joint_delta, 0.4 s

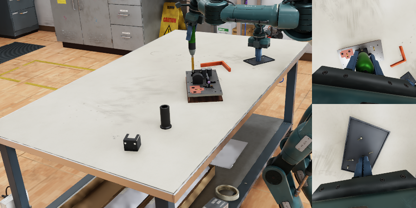R joints 76 66 -110 87 -94 57 114, 429 -425 18, 0 0 -100, -100 1 0, 2. L joints 91 13 -86 68 -103 87 -120, 595 49 260, 25 2 -97, 8 -100 0, 34. Torso joints 414. Base. Camera -280 1661 776, 51 -75 -42, -84 -53 -7

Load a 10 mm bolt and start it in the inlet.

R529537535541557540343499 L492500495505493492506466 B500500500
